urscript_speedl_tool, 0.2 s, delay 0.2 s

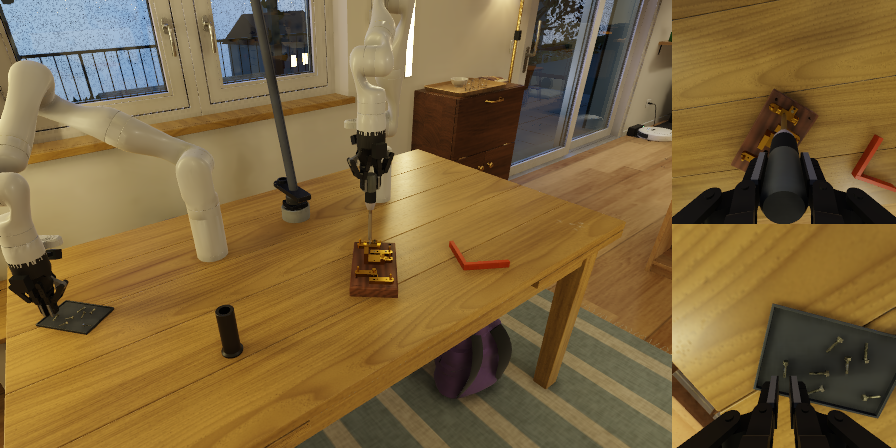R -720 640 797, -3 100 0, 100 3 1, 10. L 81 447 1059, 0 100 -1, 90 1 43, 31. Camera 687, -1 48 88, 100 3 0

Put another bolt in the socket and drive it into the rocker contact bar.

speedl(in_tool([0.000, 0.001, 0.031, 0.00, 0.01, 0.10]), a=5) # right
rq_move(225) # right
speedl(in_tool([0.000, -0.001, 0.011, 0.00, 0.00, 0.00]), a=5) # left
rq_move(255) # left
